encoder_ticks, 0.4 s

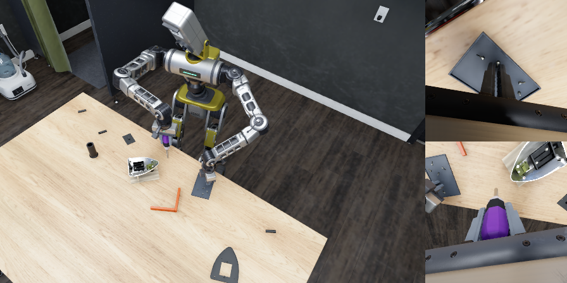R joints 101 9 -97 80 102 -87 61, 453 19 1007, -1 1 -100, 17 -98 -1, 32. L joints 75 46 -104 90 78 -66 -6, 451 246 777, 0 1 -100, 80 60 0, 6. Torso joints 418. Base. Camera 1345 524 2222, -62 -19 -76, -35 94 5
3198,2145,948,2964,3209,1056,2742,32,2898,2572,866,3069,2940,1297,1984,6,418,0,0,2048

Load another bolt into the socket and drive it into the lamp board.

3199,2145,949,2962,3210,1055,2742,21,2895,2569,866,3065,2938,1301,1984,3,418,0,0,2048
